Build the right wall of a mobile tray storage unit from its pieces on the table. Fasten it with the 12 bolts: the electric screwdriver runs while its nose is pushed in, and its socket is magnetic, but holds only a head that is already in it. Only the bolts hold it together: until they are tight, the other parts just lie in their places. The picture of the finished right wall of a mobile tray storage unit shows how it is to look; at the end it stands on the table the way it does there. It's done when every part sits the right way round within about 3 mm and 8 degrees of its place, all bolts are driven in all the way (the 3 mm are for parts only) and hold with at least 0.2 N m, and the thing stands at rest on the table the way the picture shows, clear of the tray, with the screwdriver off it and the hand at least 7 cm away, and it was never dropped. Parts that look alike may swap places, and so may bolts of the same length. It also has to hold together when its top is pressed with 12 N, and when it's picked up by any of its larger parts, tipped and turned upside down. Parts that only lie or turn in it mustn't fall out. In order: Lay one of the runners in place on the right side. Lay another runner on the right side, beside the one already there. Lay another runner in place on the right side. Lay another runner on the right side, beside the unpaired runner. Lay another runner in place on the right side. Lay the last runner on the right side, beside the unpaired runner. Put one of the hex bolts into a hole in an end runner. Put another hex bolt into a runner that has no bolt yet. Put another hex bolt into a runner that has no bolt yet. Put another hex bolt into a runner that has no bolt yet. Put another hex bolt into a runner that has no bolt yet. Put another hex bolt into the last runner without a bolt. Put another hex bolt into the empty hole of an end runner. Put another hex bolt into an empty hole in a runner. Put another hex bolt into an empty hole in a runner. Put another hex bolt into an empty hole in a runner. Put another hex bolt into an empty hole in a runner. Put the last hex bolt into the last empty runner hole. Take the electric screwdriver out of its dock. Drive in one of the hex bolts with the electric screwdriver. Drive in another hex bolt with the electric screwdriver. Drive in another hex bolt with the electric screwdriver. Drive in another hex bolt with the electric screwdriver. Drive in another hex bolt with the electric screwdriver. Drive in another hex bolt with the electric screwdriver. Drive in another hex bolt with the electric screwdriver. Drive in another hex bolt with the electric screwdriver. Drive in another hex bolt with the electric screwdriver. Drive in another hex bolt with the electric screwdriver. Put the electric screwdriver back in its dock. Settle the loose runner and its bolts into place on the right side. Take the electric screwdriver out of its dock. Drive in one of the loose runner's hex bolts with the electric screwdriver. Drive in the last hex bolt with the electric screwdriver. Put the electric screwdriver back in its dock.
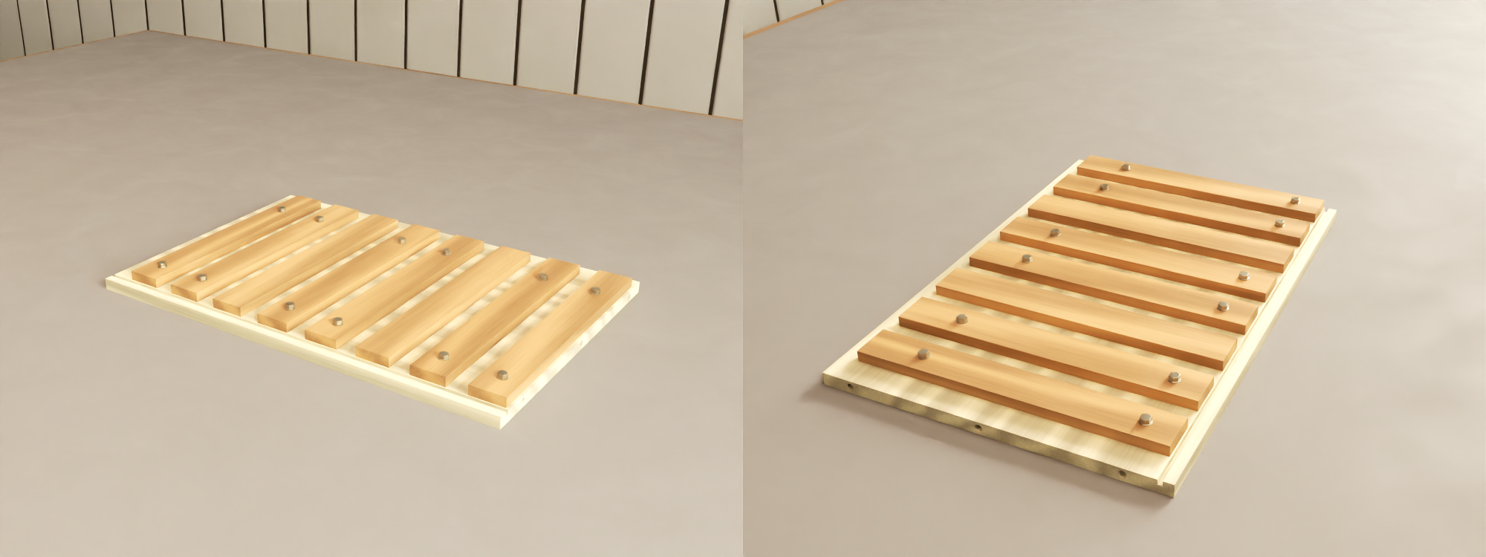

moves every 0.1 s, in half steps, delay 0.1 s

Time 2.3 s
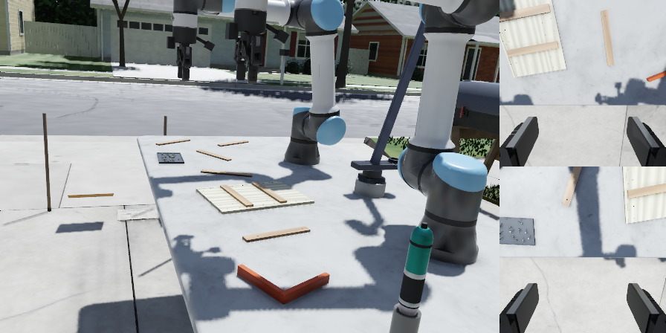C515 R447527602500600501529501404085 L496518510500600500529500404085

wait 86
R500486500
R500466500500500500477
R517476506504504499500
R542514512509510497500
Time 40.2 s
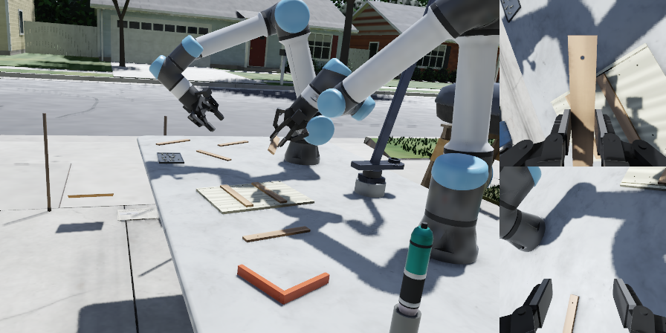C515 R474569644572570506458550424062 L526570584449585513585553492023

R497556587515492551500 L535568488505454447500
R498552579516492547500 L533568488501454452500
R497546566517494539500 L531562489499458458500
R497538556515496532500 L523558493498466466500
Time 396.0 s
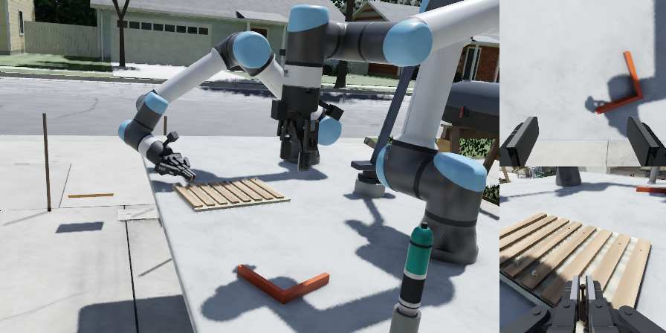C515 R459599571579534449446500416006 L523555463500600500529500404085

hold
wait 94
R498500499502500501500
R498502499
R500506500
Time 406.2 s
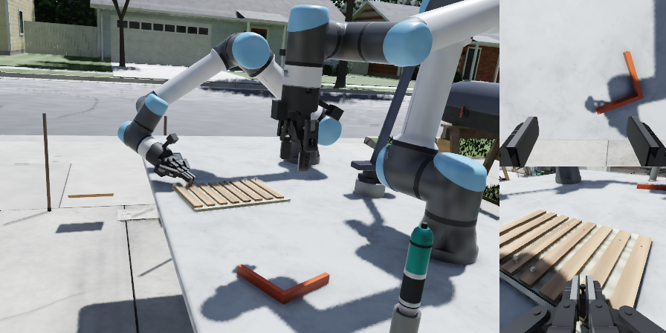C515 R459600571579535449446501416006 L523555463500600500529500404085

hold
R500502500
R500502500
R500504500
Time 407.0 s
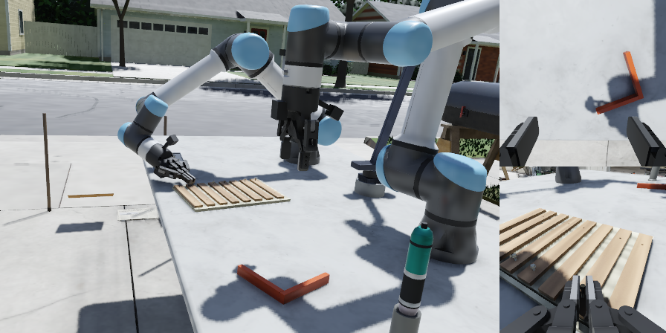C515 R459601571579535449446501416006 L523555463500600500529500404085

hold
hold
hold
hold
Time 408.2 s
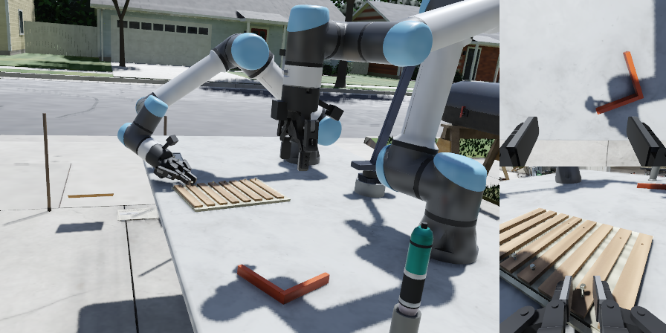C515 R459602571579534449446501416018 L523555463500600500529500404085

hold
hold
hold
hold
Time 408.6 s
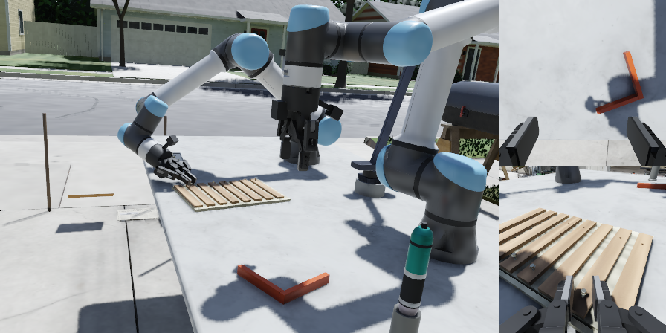C515 R459602571579535449446501416019 L523555463500600500529500404085

hold
hold
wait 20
R500496500
R500480500
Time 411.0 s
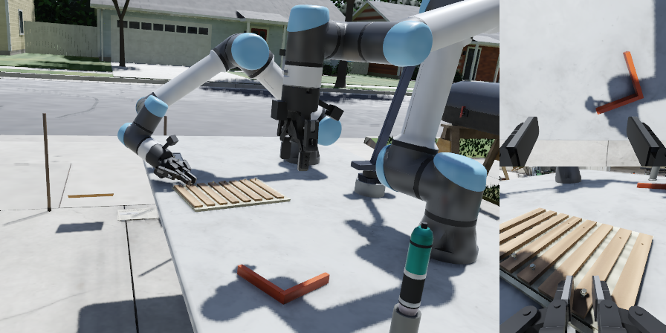C515 R459602571579535449446501416019 L523555463500600500529500404085

R498462506504502499500
R485456533523508499500
R471460564545518498513
R463470583558526498500
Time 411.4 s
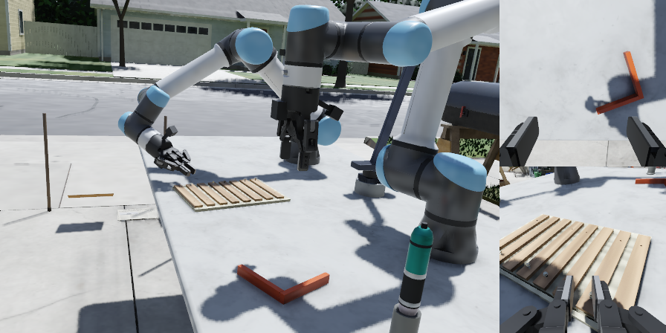C515 R457594576577540450442511419019 L523555463500600500529500404085

R462482591564530497500
R463488589561534499500
R463490589561538501500
R465494583558540504500
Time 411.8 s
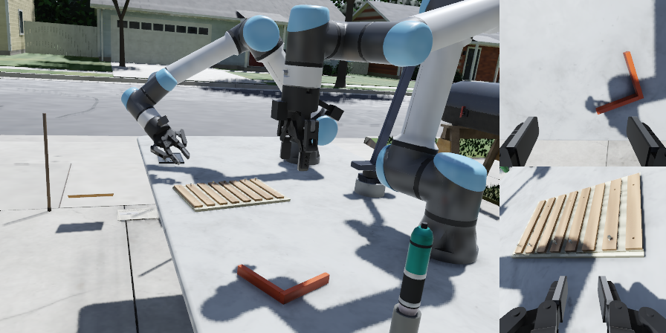C515 R449590595566560456426544449032 L523555463500600500529500404085

R463496581555544505500
R463498581553550505500
R464504579551552506500
R465506577548554509500
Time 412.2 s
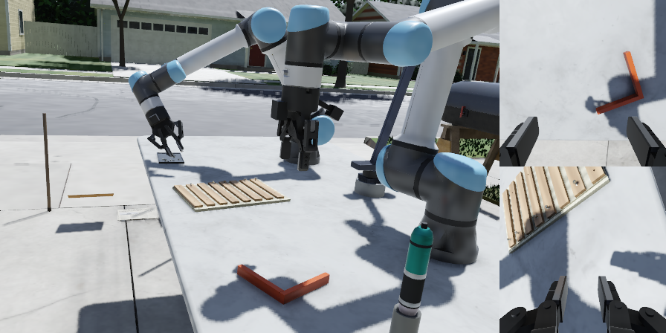C515 R441589613550578463415553498032 L523555463500600500529500404085

R465506575545556510500
R465508575541558511500
R468512574538558512500
R468514574536560514500
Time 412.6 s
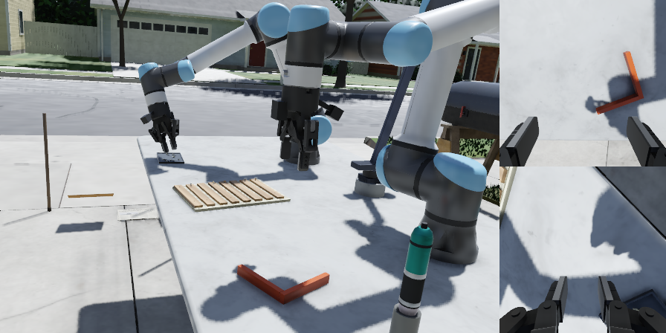C515 R433591630531591473423541549032 L523555463500600500529500404085

R468516572533562515500
R472516569529560516500
R474518561525556514500
R478520550519546512500
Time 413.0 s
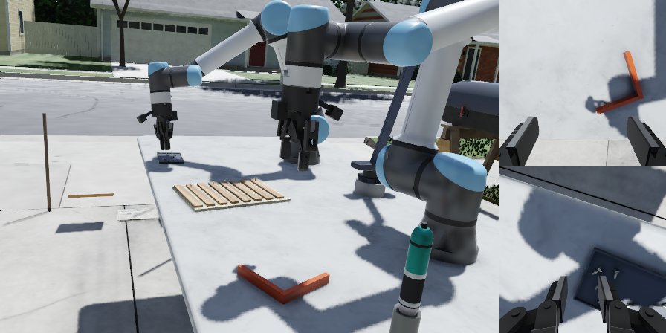C515 R427594645512598485451519585032 L523555463500600500529500404085

R482526536515536511500
R489530520508520507500
R498532506503506503500
R500524500
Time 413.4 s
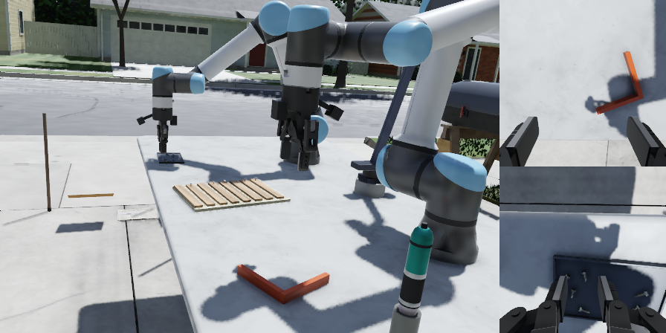C515 R424599652504600492470509595032 L523555463500600500529500404085

R501514498
R499506497
hold
hold
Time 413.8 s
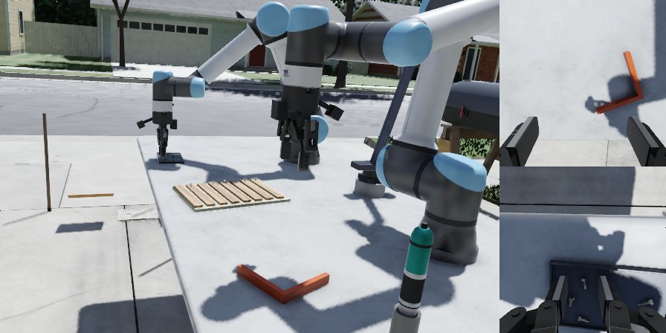C515 R423602651503600492470509595032 L523555463500600500529500404085

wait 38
R502500501500500500479
R502500501500502500500
R502502501
R500506500
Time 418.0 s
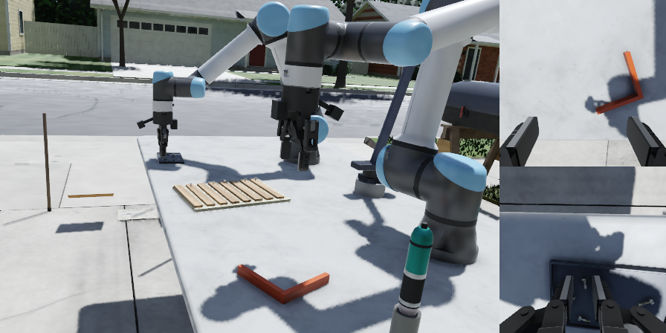C515 R424602651503600492470508595009 L523555463500600500529500404085

R500508500
R500510500
R500510500
R500508500
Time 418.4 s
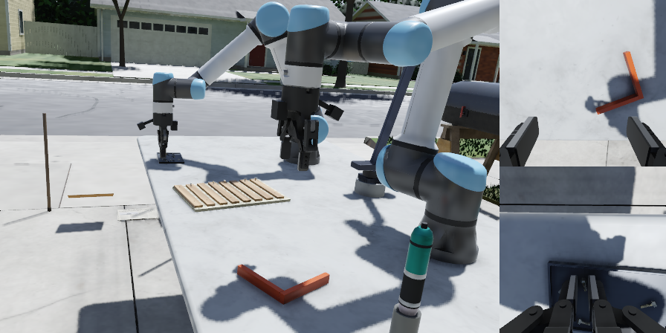C515 R424604651503600492471509595011 L523555463500600500529500404085

R500506500
hold
R500504500
hold
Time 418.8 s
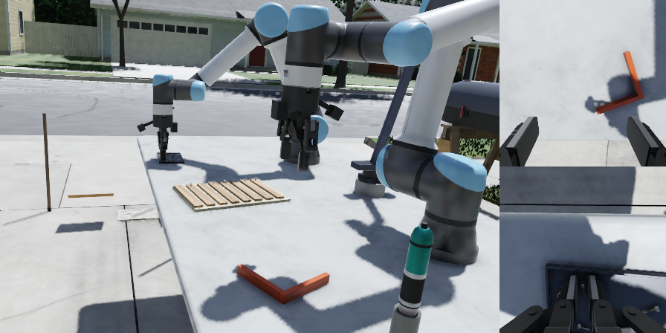C515 R424605651503600492471509595011 L523555463500600500529500404085

R500502500
R500502500
R500502500500500500489
hold
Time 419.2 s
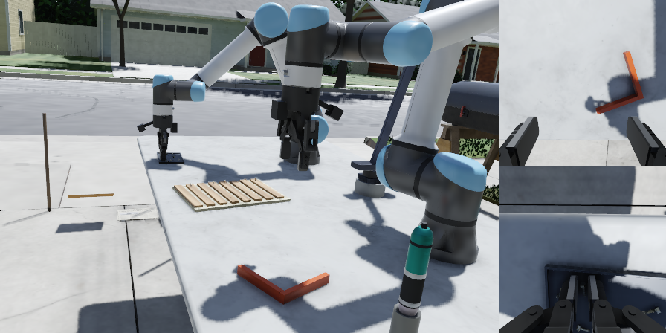C515 R424606651503600492471508595011 L523555463500600500529500404085

R500502500
hold
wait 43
R500492500
R500472500
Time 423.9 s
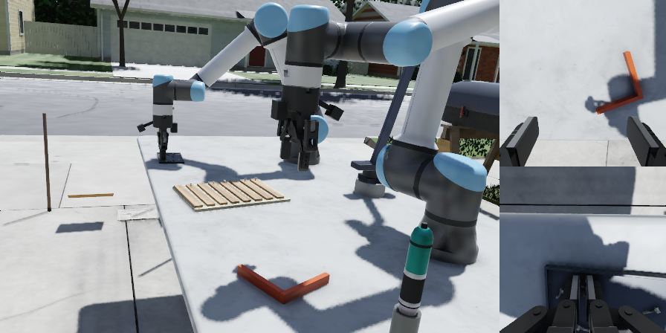C515 R424605652503600492471508595006 L523555463500600500529500404085

R504456487497488497500
R513456458489464490500
R521462433480446485500
R525472424474438483500
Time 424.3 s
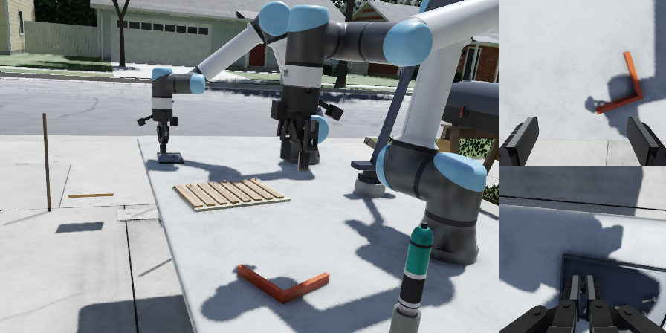C515 R425598647507599489459513590006 L523555463500600500529500404085

R526480420468436483500
R528484414466436483500
R527484416463438484500
R528486414460438487500
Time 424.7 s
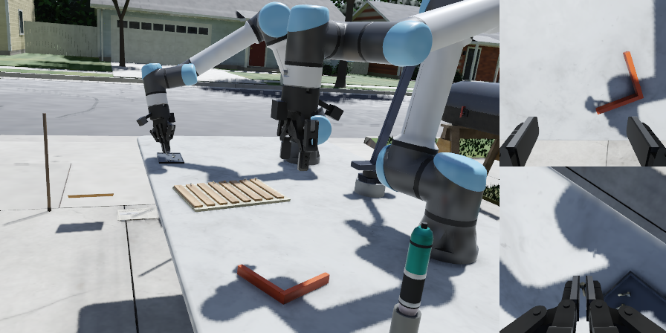C515 R431593630527593476426536558006 L523555463500600500529500404085

R528488414456442488500
R529490411453444489500
R529494411451446490500
R528496408446448491500
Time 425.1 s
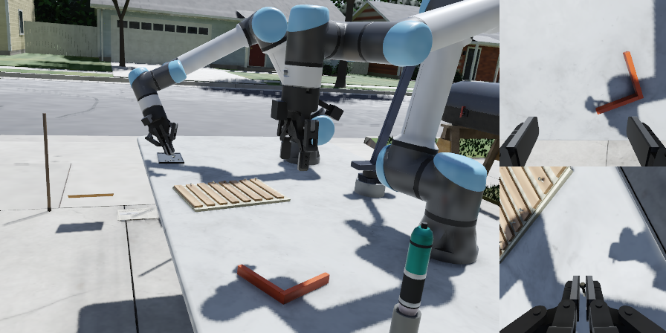C515 R437590611547581465415552507006 L523555463500600500529500404085

R527500402442452492500
R529504402441456494500
R530508400438460497500
R529510402438466497500
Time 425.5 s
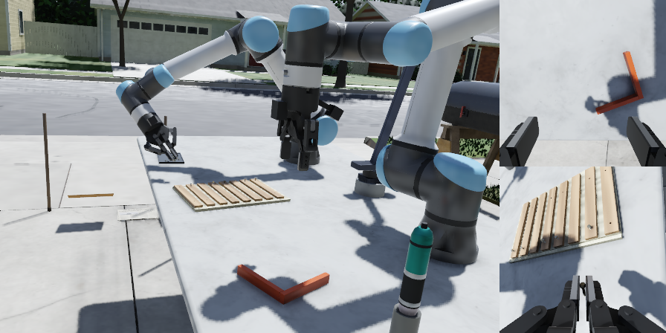C515 R443589591565562457425548455006 L523555463500600500529500404085

R529514409442472498500
R525518422450478499500
R516522442463486498500
R509530467477492499500
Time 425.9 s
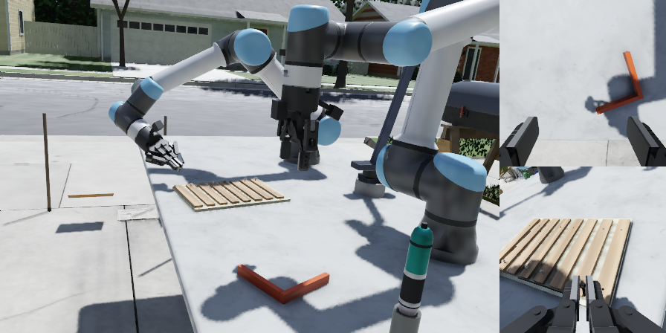C515 R449592571576543451438523425006 L523555463500600500529500404085

R504530487
R502526494
R501518498
R500514500
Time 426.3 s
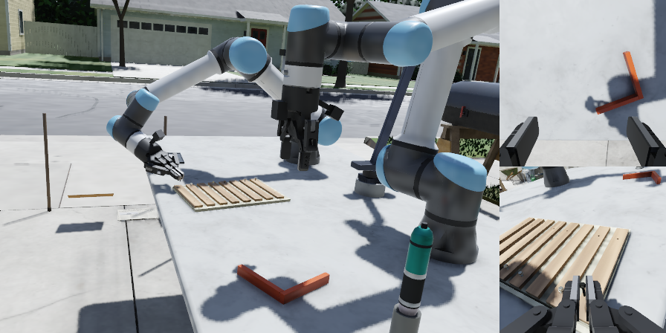C515 R450598567578537450441515420006 L523555463500600500529500404085

R499508502
R500506500
hold
hold
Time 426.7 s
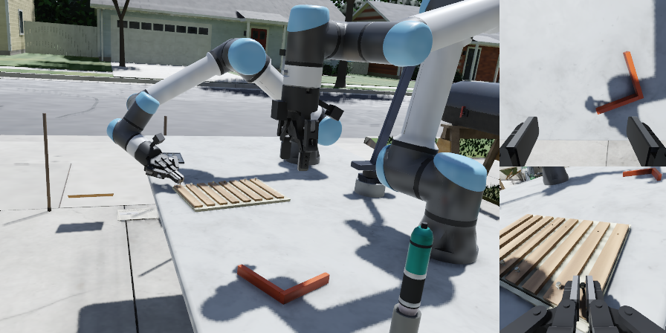C515 R450600567578537450441515421006 L523555463500600500529500404085

hold
hold
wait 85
R499500502497500501500
R497500501
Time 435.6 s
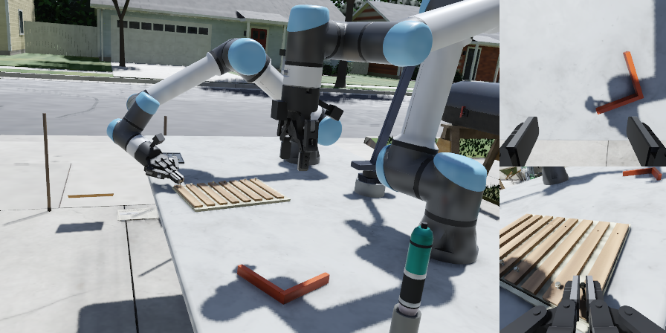C515 R451600567578537450441515420006 L523555463500600500529500404085

R497502501
R500506500
R500506500
R500506500
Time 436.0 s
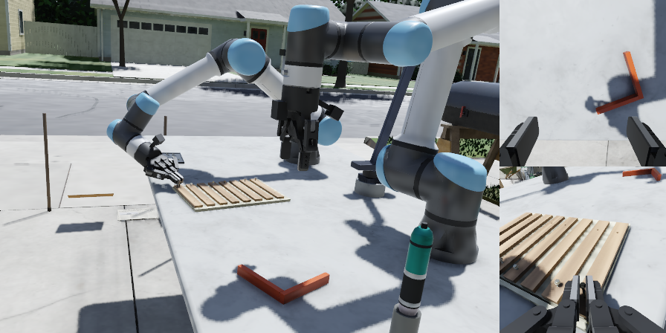C515 R450601567578537449441514420006 L523555463500600500529500404085

hold
R500504500
hold
R500504500
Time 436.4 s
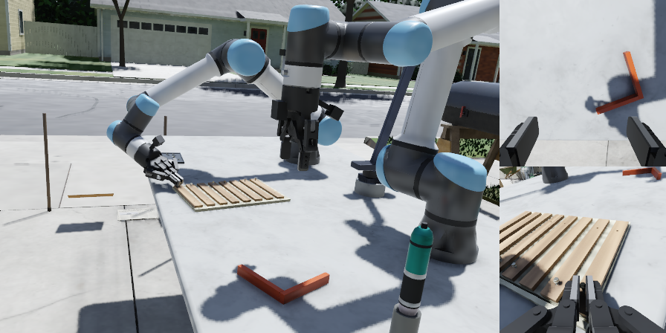C515 R450602567578537449441514420006 L523555463500600500529500404085

hold
R500504500
hold
hold
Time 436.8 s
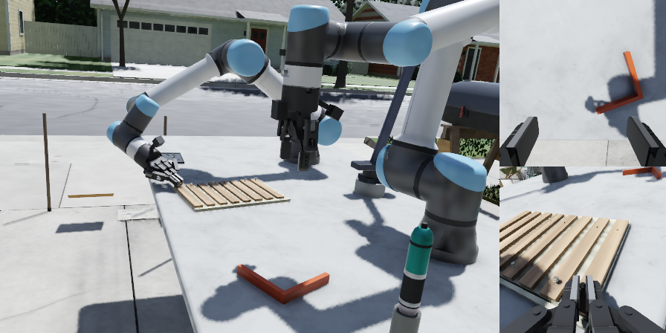C515 R450602567578537449441514420006 L523555463500600500529500404085

hold
hold
hold
hold
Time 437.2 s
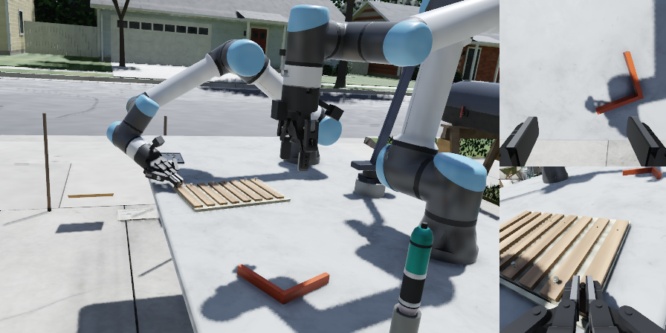C515 R450602567578537449441514420006 L523555463500600500529500404085

hold
hold
hold
hold
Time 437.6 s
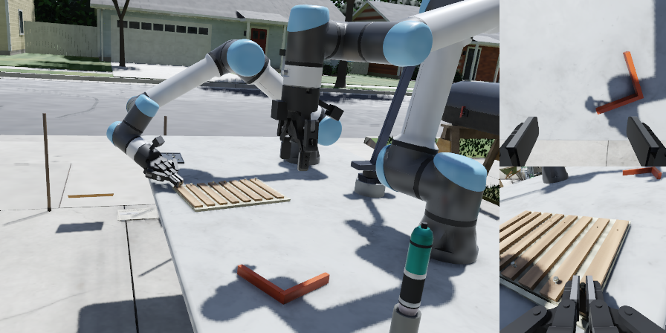C515 R450602567578537449441514420006 L523555463500600500529500404085

hold
hold
hold
hold
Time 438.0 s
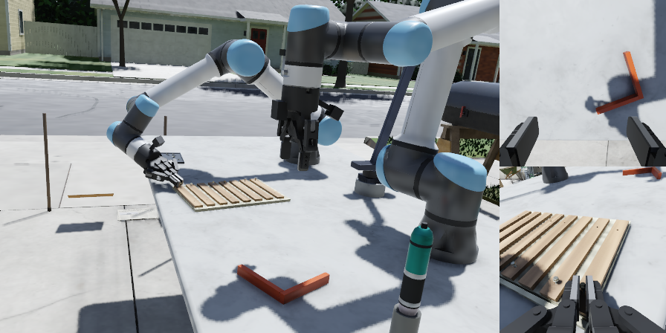C515 R450602567578537449441514420006 L523555463500600500529500404085

hold
hold
hold
hold
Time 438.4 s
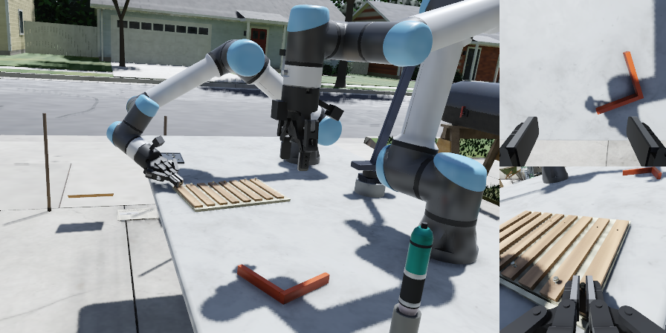C515 R450602567578537449441514420006 L523555463500600500529500404085

R500502500500500500515
R500502500500500500513
hold
hold
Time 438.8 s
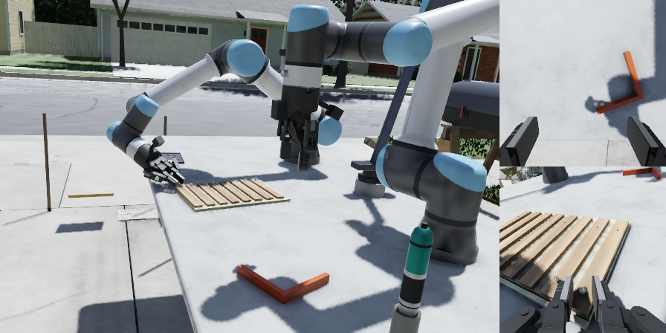C515 R450602567578537449441514420019 L523555463500600500529500404085

hold
hold
hold
hold
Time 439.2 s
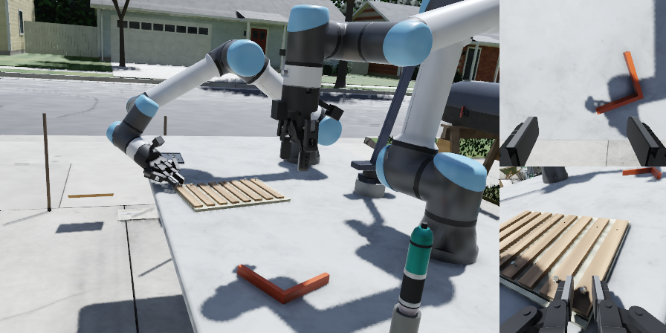C515 R450602567578537449441514420019 L523555463500600500529500404085

hold
hold
hold
hold
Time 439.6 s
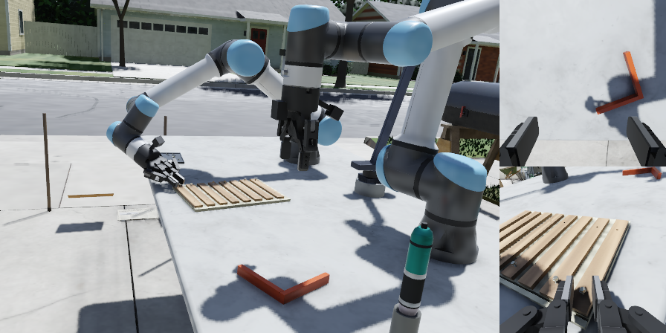C515 R450602567578537449441514420019 L523555463500600500529500404085

hold
hold
hold
hold
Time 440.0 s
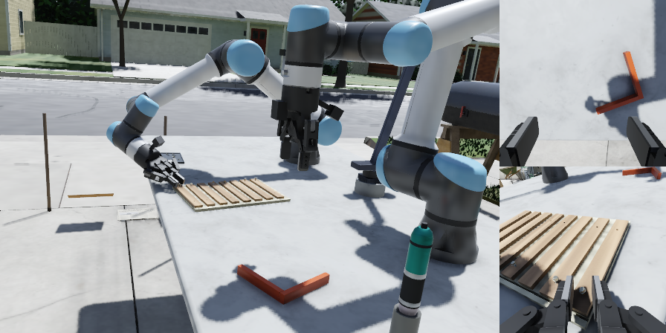C515 R450602567578537449441514420019 L523555463500600500529500404085

hold
hold
hold
hold
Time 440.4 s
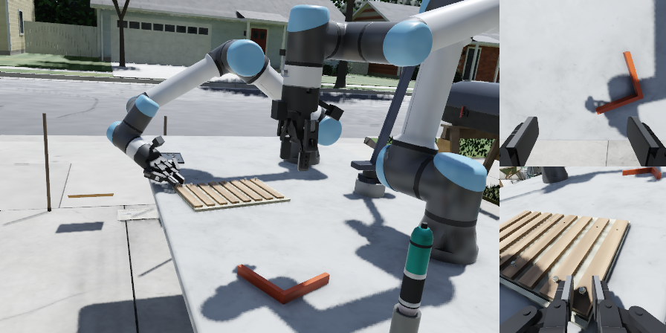C515 R450602567578537449441514420019 L523555463500600500529500404085

hold
hold
hold
R502500501
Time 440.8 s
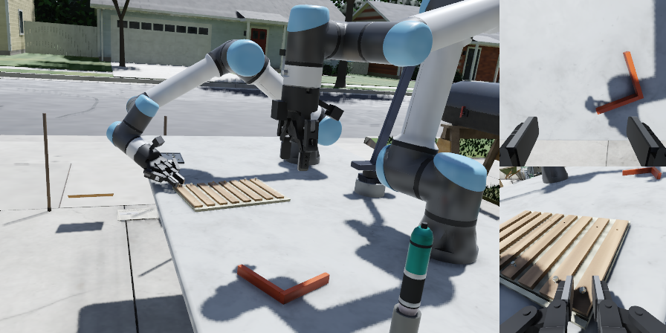C515 R450602567578537449441514420019 L523555463500600500529500404085

R502484501
R501464503
R495454528503498509500
R489460566506496521513
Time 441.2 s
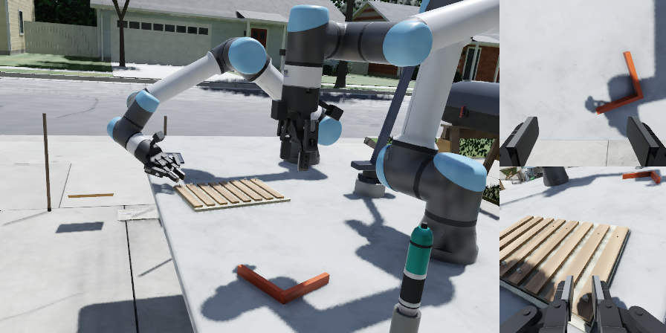C515 R450597568578538449441514420019 L523555463500600500529500404085

R485466592507494530500
R484476602510494533500
R483484606514496534500
R480488607516496535500
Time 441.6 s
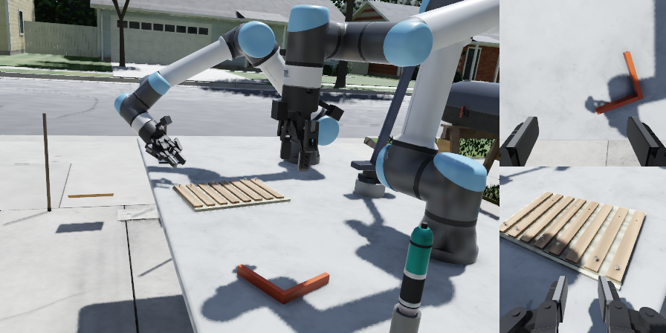C515 R447591588569556455442506419032 L523555463500600500529500404085

R481492605519498533500
R481496605521500534500
R483500606522500535500
R482502608524502535500
